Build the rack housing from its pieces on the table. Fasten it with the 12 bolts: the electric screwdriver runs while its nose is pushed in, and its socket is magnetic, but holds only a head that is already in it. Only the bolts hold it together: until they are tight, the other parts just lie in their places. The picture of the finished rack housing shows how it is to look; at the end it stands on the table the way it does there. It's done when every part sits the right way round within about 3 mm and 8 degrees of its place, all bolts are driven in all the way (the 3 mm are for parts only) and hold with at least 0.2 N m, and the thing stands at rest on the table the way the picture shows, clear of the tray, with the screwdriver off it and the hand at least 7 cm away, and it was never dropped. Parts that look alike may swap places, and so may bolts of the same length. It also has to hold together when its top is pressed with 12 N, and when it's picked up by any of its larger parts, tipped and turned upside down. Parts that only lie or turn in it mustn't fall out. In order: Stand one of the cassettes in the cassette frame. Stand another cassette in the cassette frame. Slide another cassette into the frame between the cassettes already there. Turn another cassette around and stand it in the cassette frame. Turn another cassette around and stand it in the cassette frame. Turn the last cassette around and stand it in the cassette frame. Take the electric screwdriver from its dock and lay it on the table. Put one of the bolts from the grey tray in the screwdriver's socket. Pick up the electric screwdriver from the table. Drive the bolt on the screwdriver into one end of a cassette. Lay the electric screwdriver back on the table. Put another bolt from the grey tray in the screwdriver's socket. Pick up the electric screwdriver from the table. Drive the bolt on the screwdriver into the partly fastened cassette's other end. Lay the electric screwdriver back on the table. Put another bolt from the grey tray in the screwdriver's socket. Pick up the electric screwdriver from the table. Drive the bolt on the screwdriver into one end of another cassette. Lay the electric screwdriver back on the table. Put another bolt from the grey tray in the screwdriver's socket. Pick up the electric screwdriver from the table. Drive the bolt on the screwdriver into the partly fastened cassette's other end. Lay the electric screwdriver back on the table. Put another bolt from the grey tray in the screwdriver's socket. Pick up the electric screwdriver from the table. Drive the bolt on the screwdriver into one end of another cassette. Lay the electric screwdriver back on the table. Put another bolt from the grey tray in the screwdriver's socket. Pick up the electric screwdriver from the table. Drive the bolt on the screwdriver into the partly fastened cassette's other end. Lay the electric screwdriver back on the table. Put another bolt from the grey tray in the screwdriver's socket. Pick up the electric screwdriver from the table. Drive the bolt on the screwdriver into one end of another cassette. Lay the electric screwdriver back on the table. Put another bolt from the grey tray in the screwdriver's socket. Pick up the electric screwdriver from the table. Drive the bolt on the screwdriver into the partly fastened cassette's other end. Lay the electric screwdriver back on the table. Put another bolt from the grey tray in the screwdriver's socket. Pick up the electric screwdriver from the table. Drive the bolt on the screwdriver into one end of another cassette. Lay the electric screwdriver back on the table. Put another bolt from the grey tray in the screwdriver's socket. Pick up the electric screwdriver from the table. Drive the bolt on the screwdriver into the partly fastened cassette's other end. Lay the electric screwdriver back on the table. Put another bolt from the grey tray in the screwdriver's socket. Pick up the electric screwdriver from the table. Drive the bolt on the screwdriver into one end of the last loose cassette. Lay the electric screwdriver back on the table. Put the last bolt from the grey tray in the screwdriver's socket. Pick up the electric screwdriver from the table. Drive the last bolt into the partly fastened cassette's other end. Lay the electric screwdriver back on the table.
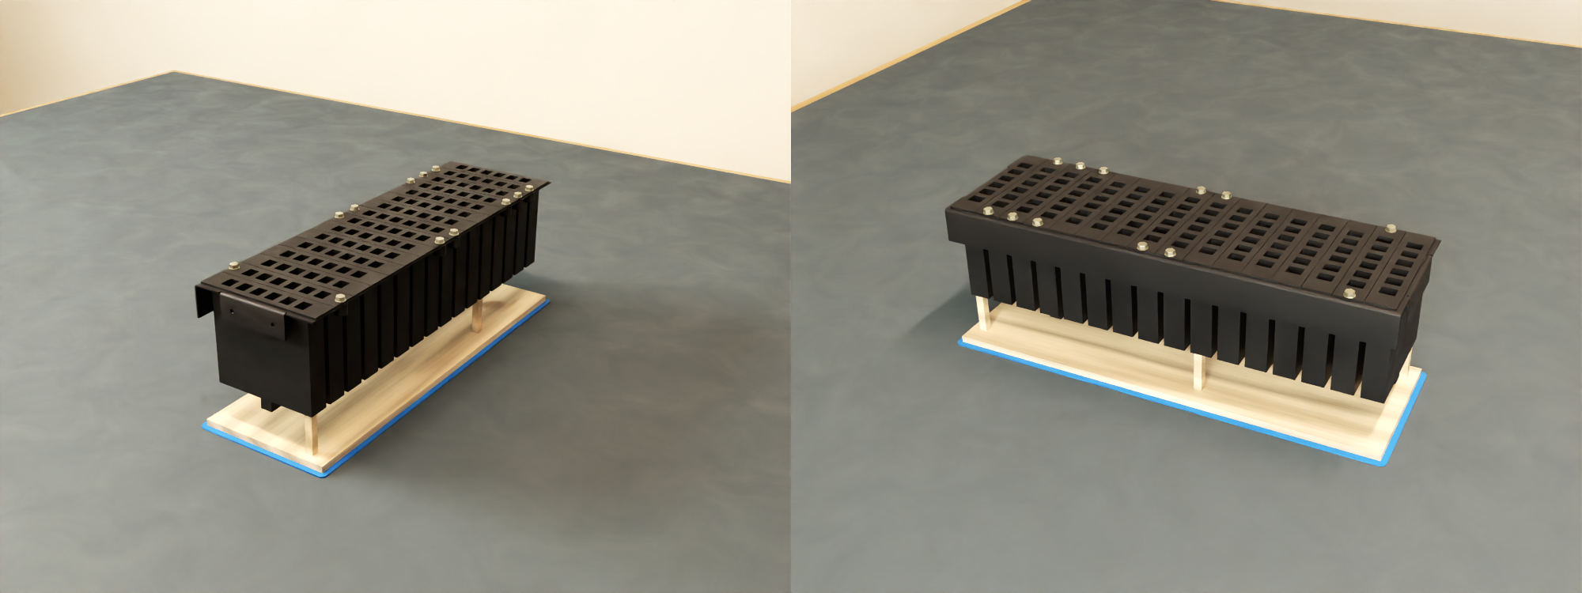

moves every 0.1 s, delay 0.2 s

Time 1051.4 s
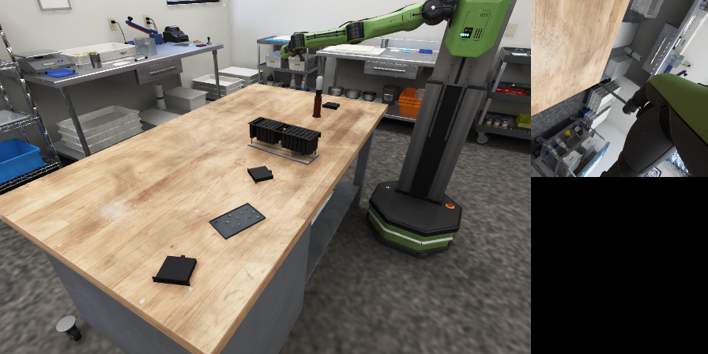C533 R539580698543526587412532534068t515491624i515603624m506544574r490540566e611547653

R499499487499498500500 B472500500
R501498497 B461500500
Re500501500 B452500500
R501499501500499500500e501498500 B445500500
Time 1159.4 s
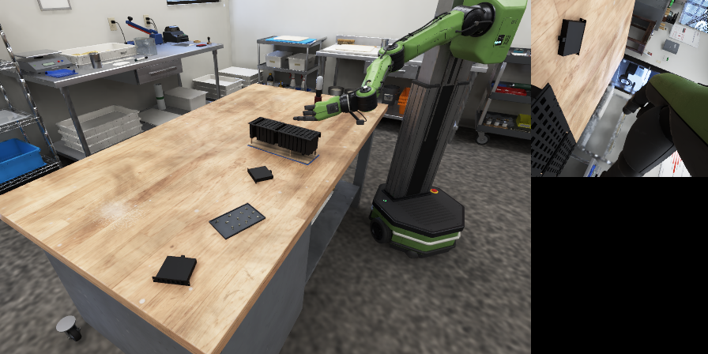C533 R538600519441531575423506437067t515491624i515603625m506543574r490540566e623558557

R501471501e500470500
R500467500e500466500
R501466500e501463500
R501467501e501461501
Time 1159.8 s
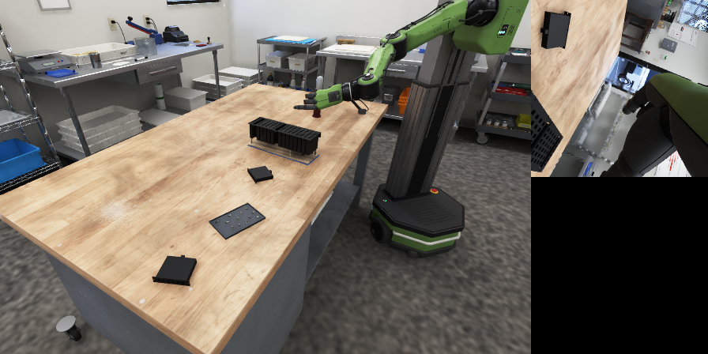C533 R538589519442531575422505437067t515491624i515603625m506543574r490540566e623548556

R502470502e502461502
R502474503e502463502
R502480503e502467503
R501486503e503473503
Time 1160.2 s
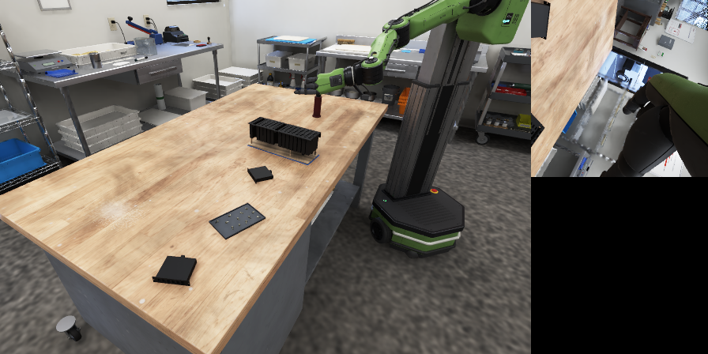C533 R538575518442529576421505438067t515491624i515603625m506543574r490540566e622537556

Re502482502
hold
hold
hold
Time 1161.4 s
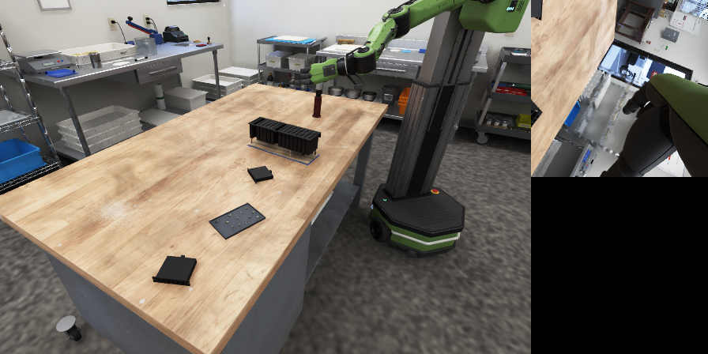C533 R532571531447531579418506443067t515491624i515603625m506543574r490540566e621528560

R487502530500506501500 B500500439
R490501527501505500500 B500500432
R492501525501504500500 B500500426
R495501522500503500500 B500500423
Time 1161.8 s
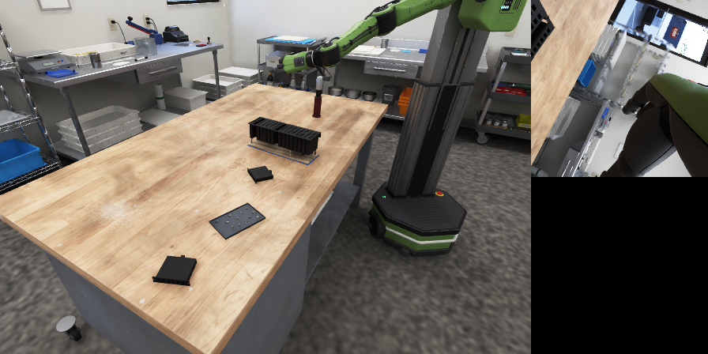C533 R518572580468530590406506465067t515491624i515603625m506543574r490540566e615527578

R497500517500502500500 B500500421
R500499511500501500500 B500500421
R501499505 B500500423
R501499498 B500500426
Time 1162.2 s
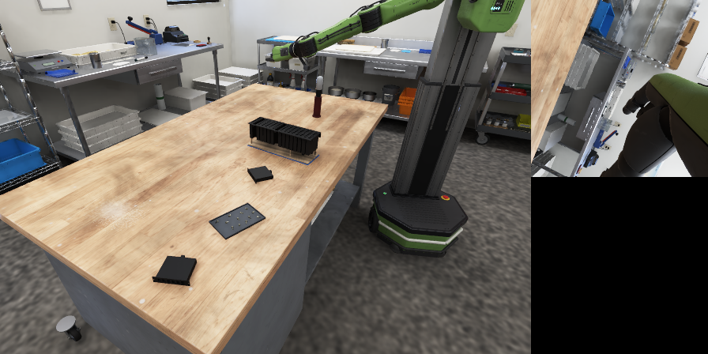C533 R516572640495529595400506493067t515491624i515603625m506543574r490540566e611528605

R500499492500499500500 B500500431
R499499486500498500500 B500500438
R497498480500497501500 B500500446
R495498475500496501500 B500500455
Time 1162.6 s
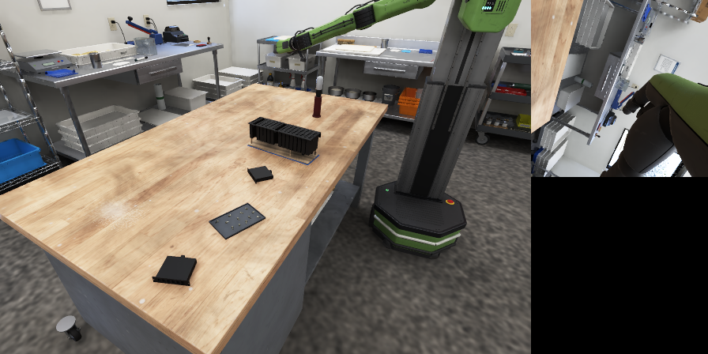C533 R528572685515530594401506513067t515491624i515603625m506543574r490540566e613528632

R494498472500495500500 B500500466
R493497468499495500500 B500500477
R493497465499494500500 B500500488
R493496465499494500500 B502500497
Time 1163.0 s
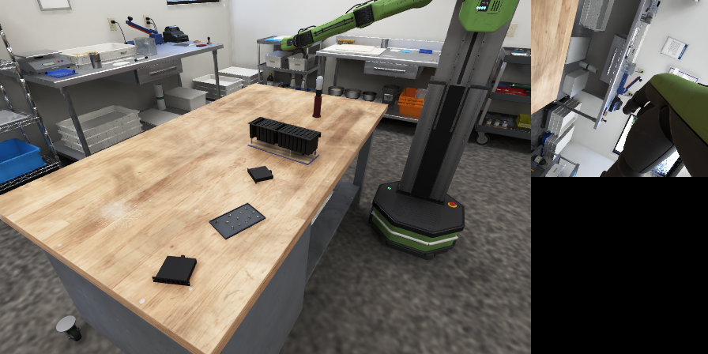C533 R535572700520530593402506520067t515491624i515603625m506543574r490540566e617528650

R494497470499495500500 B506500501
R496497479499496500500 B512500501
R498499488 B519500500
B525500500
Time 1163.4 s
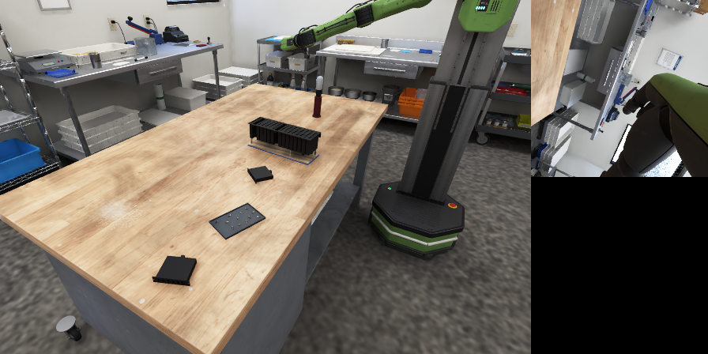C533 R532571688514531594401506513067t515491624i515603625m506543574r490540566e618528652

R499500497 B531500500
B536500500
B542500500
B547500500
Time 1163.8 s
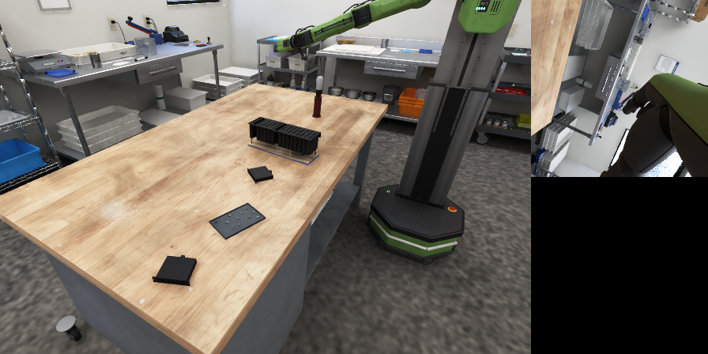C533 R526571676513531594401506512067t515491624i515603625m506543574r490540566e613528643

B552500499
R499500500 B556500499
B560500499
B563500499
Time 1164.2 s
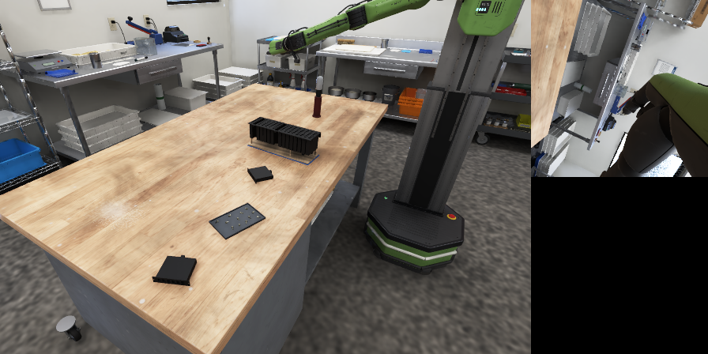C533 R515571658513531594401506512067t515491624i515603625m506543574r490540566e602528626

B566500499
R500500498 B569500500
B571500500
B573500499
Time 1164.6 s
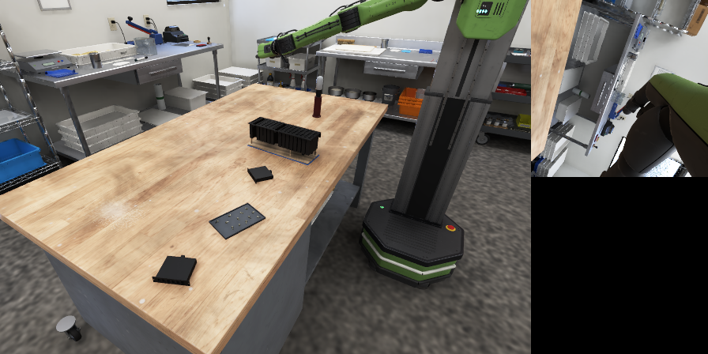C533 R501571635513531594401506512067t515491624i515603625m506543574r490540566e589528603

R500500500 B573500499
B574500499
R500499500 B574500500
B573500499
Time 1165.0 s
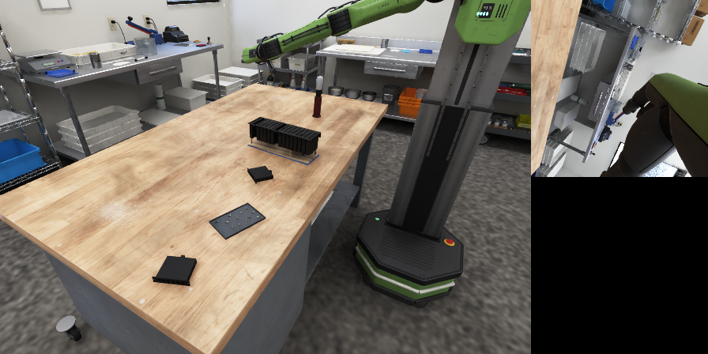C533 R485571608514531594401506512067t515491624i515603625m506543574r490540566e573528576

B571500499
R501500501 B570500499
R501500500 B568500500
B565500500
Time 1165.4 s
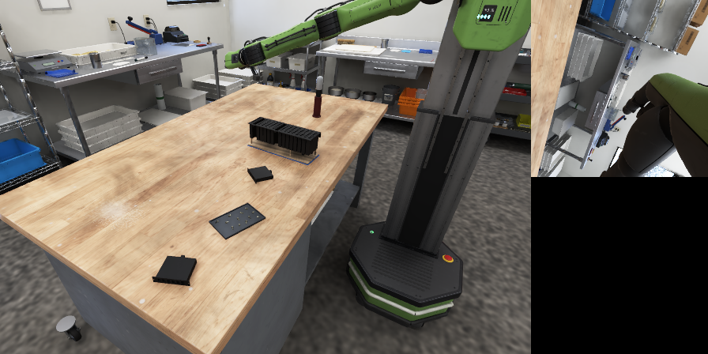C533 R469571581514531594401506512067t515491624i515603625m506543574r490540566e556528549

B561500500
B558500499
R501499502 B554500499
B549500499
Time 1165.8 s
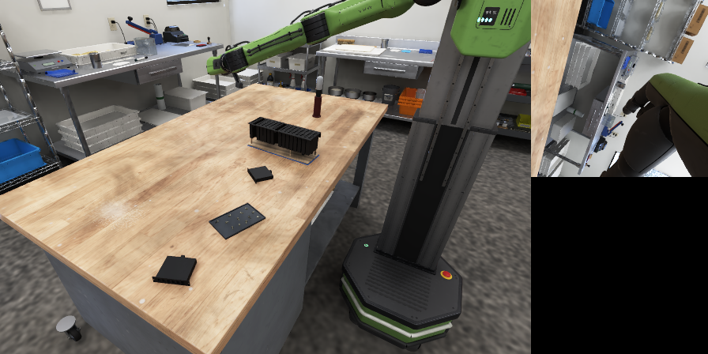C533 R454571557514531594401506513067t515491624i515603625m506543574r490540566e542528525

B544500500
R501500500 B539500500
B534500500
B528500500
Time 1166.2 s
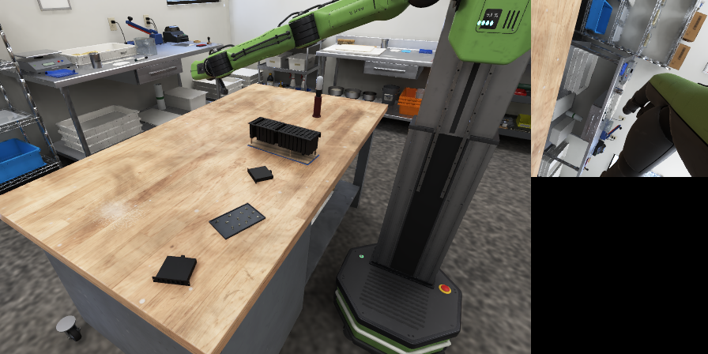C533 R444571540514531594401506513067t515491624i515603625m506543574r490540566e531528507

B522500500
B516500500
B510500500
hold
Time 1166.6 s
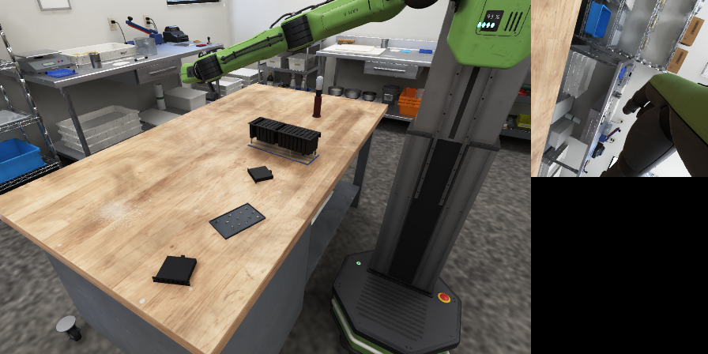C533 R438571530514531594401506513067t515491624i515603625m506543574r490540566e524528496

hold
hold
hold
hold
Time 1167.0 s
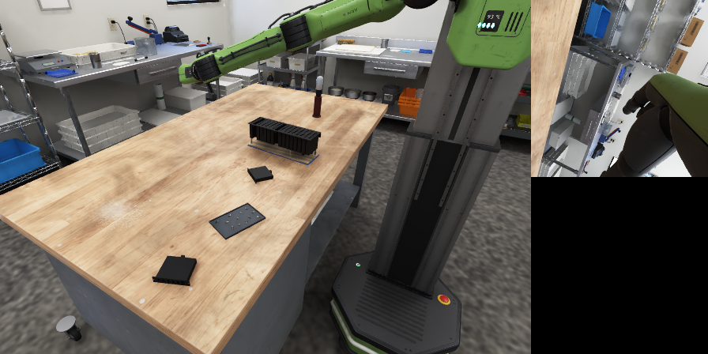C533 R437571529514531594401506513067t515491624i515603625m506543574r490540566e523528494

hold
R500499500
hold
hold
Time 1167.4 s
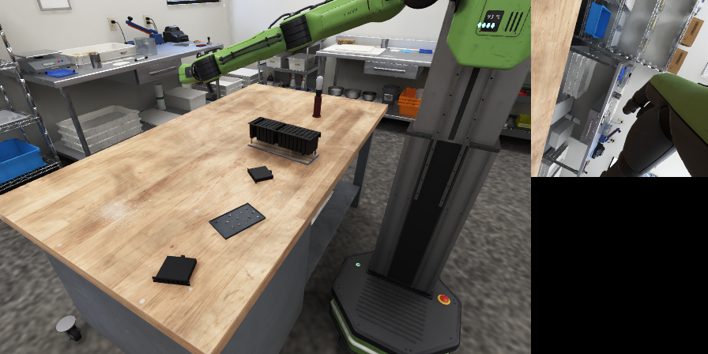C533 R437571529514531594401506513067t515491624i515603625m506543574r490540566e523528494

hold
hold
hold
hold
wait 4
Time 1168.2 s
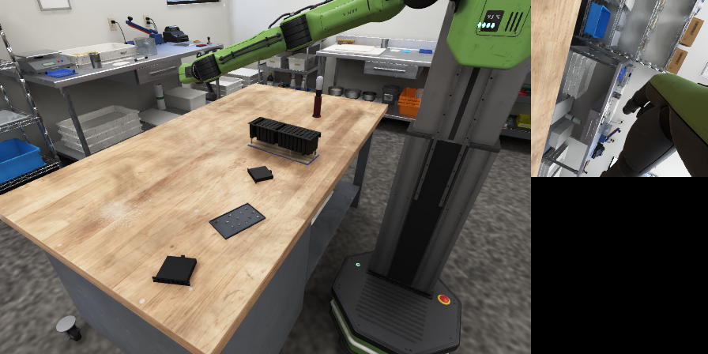C533 R437570529514531594401506513067t515491624i515603625m506543574r490540566e523528494

hold
R500497500
R500491500e500491500
R501483500e500483500
R502480500e501479500
R502483500
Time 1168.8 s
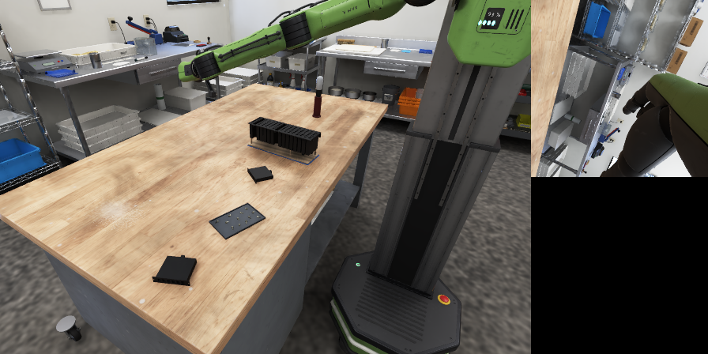C533 R437568529514531594401506513067t515491624i515603625m506543574r490540566e523526494

R501490500
hold
hold
hold
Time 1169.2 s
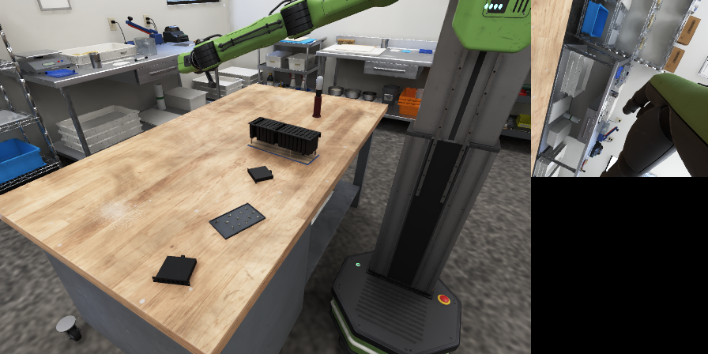C533 R438562529514531594401506513067t515491624i515603625m506543574r490540566e523519494

hold
hold
hold
R499502498499499500500
